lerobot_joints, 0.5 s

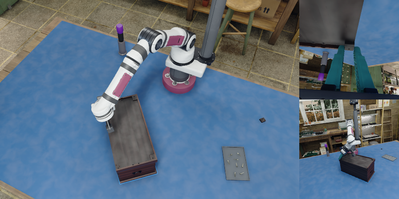R joints 12 49 71 -64 106 103, 371 -204 165, -50 -40 -77, 63 -77 -1, 18. Camera 835 221 1068, -51 -24 -82, -42 91 0
{"j1.pos": 12.1, "j2.pos": 48.9, "j3.pos": 71.2, "j4.pos": -63.9, "j5.pos": 106.5, "j6.pos": 102.8, "grip.pos": 22}

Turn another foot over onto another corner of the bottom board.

{"j1.pos": 12.1, "j2.pos": 49.0, "j3.pos": 71.5, "j4.pos": -63.6, "j5.pos": 106.0, "j6.pos": 103.3, "grip.pos": 0}
